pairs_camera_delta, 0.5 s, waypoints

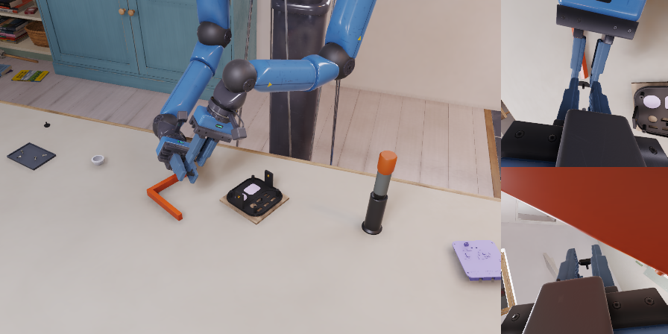R -151 19 1121, 36 58 -73, 81 20 55, 21. L -129 -21 1102, -47 78 40, 81 20 55, 18. Base. Camera 807, 0 -78 -62

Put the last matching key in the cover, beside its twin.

R: grip=-2 | L: position x=-10 y=+16 z=+8 rotation rx=+0.0 ry=+0.2 rz=-0.3 grip=-2 | base forward=+0 left=+0 turn_left=+0.0
